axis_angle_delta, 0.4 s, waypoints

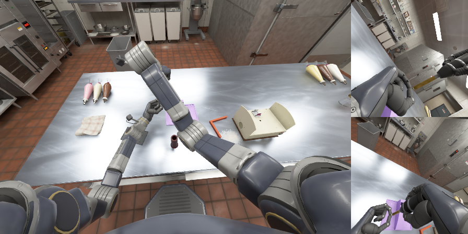R 570 38 309, 8 -2 -100, 94 -33 8, 26, tips 14 27 124, 23 68 125, 6 69 125, -10 43 56, -22 42 51. L 578 30 176, 19 -95 24, -98 -20 -1, 0, tips 18 -38 106, 19 -51 108, 7 -44 64, -10 -42 58, -21 -41 52. Base. Camera 108 -4 674, 59 -4 -80, -7 -100 0

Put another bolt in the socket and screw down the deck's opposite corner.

right position: 0.0 0.0 0.1; gripper: 1.2; thumb: 0.3 2.9 -1.2; index: -0.2 -1.4 -0.5; middle: 0.1 -1.4 -0.5; ring: 0.0 -0.1 0.1; little: 0.0 0.0 0.0
left position: 0.0 -0.1 0.7; rotation: 0.56 -0.83 0.06 0.1; thumb: 0.1 -0.3 -0.1; index: 0.0 0.3 -0.1; ring: 0.0 0.0 0.0; little: 0.1 0.1 0.1
base: 0.0 0.0 0.0
